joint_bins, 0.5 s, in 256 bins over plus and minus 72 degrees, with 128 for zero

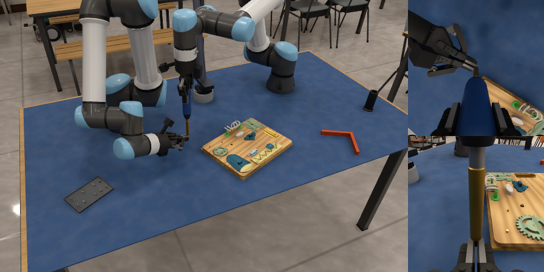R joints -26 12 133 83 49 19, 362 -242 84, -32 88 -35, 94 34 0, 2. L joints 54 28 65 93 90 106, 356 -219 275, -1 0 -100, -79 61 1, 32. Camera 1337 -578 925, -71 31 -63, 40 92 1

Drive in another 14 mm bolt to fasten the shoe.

128 128 128 128 128 128 36 128 128 128 128 128 128 0
